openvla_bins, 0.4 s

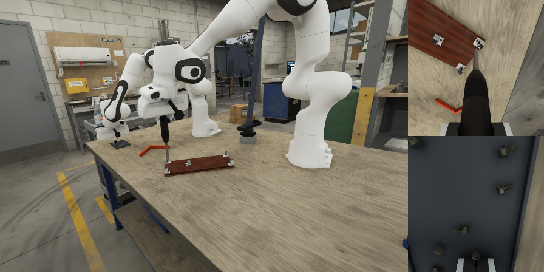R -606 38 1321, 7 95 30, -75 25 -61, 2. L -157 -59 763, -13 85 50, -74 25 -62, 28. Camera 1168, -7 -95 -30

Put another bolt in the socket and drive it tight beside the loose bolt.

132 116 121 127 128 127 0 128 128 128 127 128 129 0
